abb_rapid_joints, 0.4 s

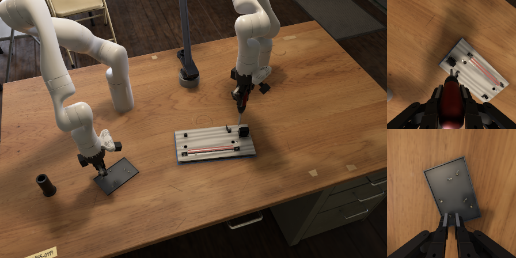R joints -49 40 -38 114 32 40 89, 419 -468 62, -2 6 -100, 99 12 -1, 11. L joints 86 30 71 106 -30 66 -35, 375 94 214, 1 2 -100, 50 -86 -1, 32. Camera 1155 -357 1109, -60 20 -77, 31 95 0
T_ROB_R: MoveAbsJ [-49.3,39.9,-37.5,113.8,32.2,39.7,89.1], vmax, fine, tool0;
T_ROB_R: g_MoveTo 11.0;
T_ROB_L: MoveAbsJ [86.2,29.8,71.4,105.9,-29.9,66.4,-34.9], vmax, fine, tool0;
T_ROB_L: g_MoveTo 32.0;

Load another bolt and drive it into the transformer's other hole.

T_ROB_R: MoveAbsJ [-45.4,38.9,-33.0,116.4,36.6,35.2,84.2], vmax, fine, tool0;
T_ROB_L: MoveAbsJ [86.2,29.8,71.5,105.8,-29.9,66.5,-35.0], vmax, fine, tool0;
T_ROB_L: g_MoveTo 0.0;
